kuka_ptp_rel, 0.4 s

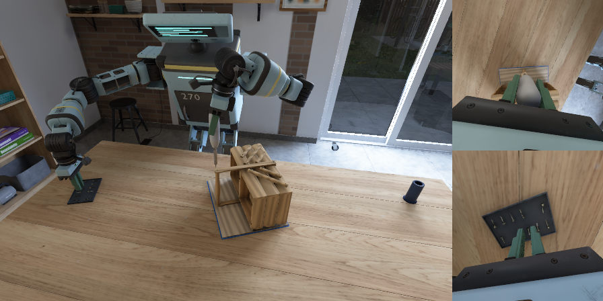R joints 107 47 -100 68 -88 72 97, 590 -388 804, 0 2 -100, 97 26 1, 14. L joints 119 37 -67 88 100 -102 -26, 544 176 1106, 4 -25 -97, -99 -16 0, 34. Torso joints 415. Base. Camera 1213 364 1468, -82 -18 -54, -21 98 0

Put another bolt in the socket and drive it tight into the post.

R: PTP_REL {A1 -0.31, A2 -0.24, A3 -0.20, A4 -0.57, A5 -0.42, A6 -0.23, A7 -0.16}
R: GRIP(16.5)
L: PTP_REL {A1 0.00, A2 -0.04, A3 -0.01, A4 -0.05, A5 -0.01, A6 0.00, A7 -0.01}
L: GRIP(23.6)
